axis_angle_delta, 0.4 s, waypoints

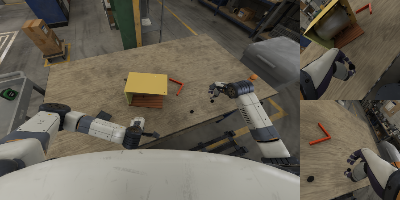R 520 -400 143, 0 1 -100, 99 -17 0, 30, tips 15 24 124, 23 70 125, 6 69 125, -10 40 66, -21 39 59. L 326 47 57, -1 -5 -100, -100 2 1, 8, tips 16 -30 124, 15 -61 125, 6 -45 63, -10 -43 56, -22 -42 51. Base. Head 0 58. Camera 119 0 718, 53 0 -85, 0 -100 0

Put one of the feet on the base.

right position: 0.0 0.0 0.0; rotation: -0.72 -0.05 -0.69 0.6; gripper: 3.0; thumb: 0.0 -0.1 0.0; middle: 0.0 0.0 -0.1; ring: 0.0 0.0 0.0; little: 0.0 0.0 0.0
left position: 0.0 -7.0 1.0; rotation: -0.90 0.23 -0.37 15.9; gripper: 0.0; thumb: 0.1 -1.4 -0.4; index: 0.2 1.5 -0.5; middle: 0.0 0.0 0.0; ring: 0.0 0.0 0.0; little: 0.1 0.1 0.1
base: 0.0 0.0 0.0
